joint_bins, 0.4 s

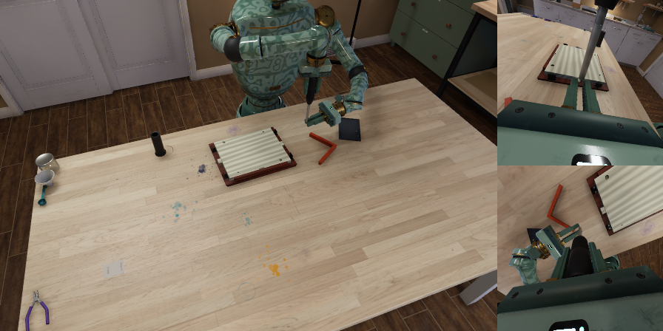R joints 122 10 -88 77 -116 123 40, 530 -10 273, 0 0 -100, -24 -97 0, 33. L joints 53 29 -46 93 128 -64 133, 530 2 108, 0 -97 -24, -100 0 0, 11. Torso joints 212. Base. Camera 1466 -570 1030, -64 20 -74, 32 95 -1

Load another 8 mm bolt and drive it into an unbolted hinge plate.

129 127 128 127 128 129 127 0 128 130 129 128 130 127 128 25 128 128 128 128
